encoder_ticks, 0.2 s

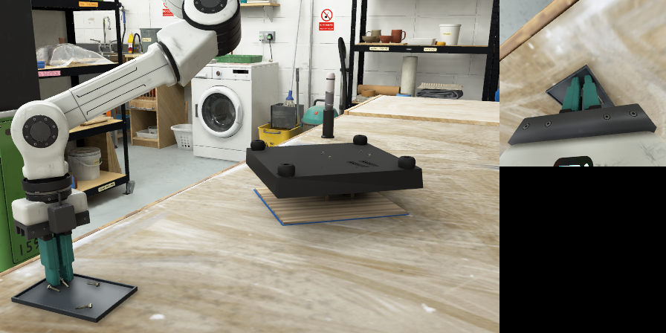R joints 9 57 126 100 135 68 67, 521 -367 16, 5 -1 -100, 30 95 0, 10. Torso joints 567. Base. Camera 1117 -863 375, -46 85 -26, 88 47 0
2152,2701,3482,3184,3585,2821,2813,10,567,0,0,2048

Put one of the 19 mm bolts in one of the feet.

2152,2700,3483,3182,3586,2820,2813,0,567,0,0,2048
